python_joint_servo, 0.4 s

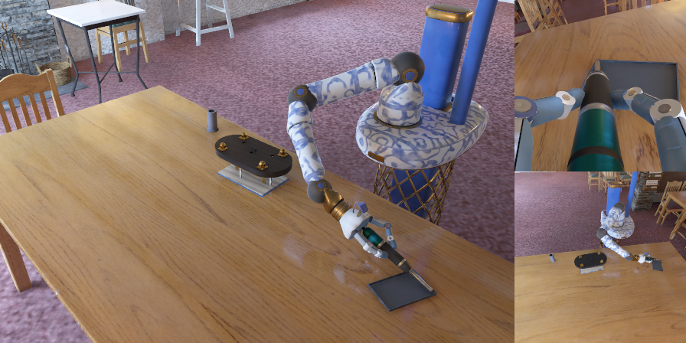R joints 46 103 58 98 -10 29 20, 470 249 54, -2 94 -35, 75 -22 -63, 21, tips 0 -25 145, 16 8 145, -12 5 146. Torso joints 598. Base. Camera 1393 694 933, -59 -60 -54, -72 70 0
arm.servo_j([0.802, 1.790, 1.021, 1.710, -0.174, 0.509, 0.351])
arm.gripper.move(0.021)
arm.move_thumb(0.000, -0.025, 0.145)
arm.move_index(0.016, 0.008, 0.145)
arm.move_middle(-0.012, 0.005, 0.146)
torso.move(0.598)
base.move(0.000, 0.000, 0.000)

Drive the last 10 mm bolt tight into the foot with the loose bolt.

arm.servo_j([0.824, 1.842, 1.067, 1.691, -0.292, 0.542, 0.127])
arm.gripper.move(0.018)
arm.move_thumb(-0.001, 0.008, 0.126)
arm.move_index(-0.016, -0.019, 0.114)
arm.move_middle(0.014, -0.012, 0.126)
torso.move(0.597)
